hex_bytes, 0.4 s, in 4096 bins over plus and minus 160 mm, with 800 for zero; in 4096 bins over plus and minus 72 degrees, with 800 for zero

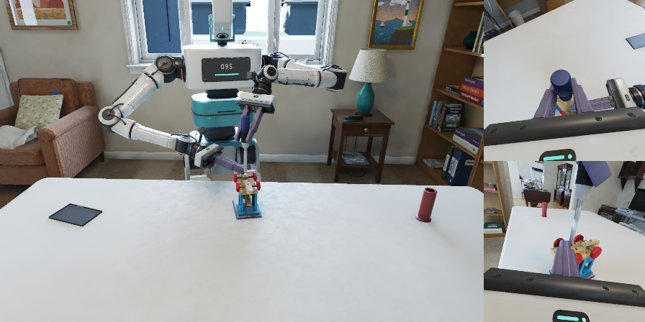R 2 513 1081, 87 20 -44, -45 0 -89, 0. L 5 379 1044, -34 71 -62, -88 0 48, 30. Base. Camera 642, 0 40 91, 100 0 0

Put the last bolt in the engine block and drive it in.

800800800800800800FF57DA8058348007FD80AFF6800800800
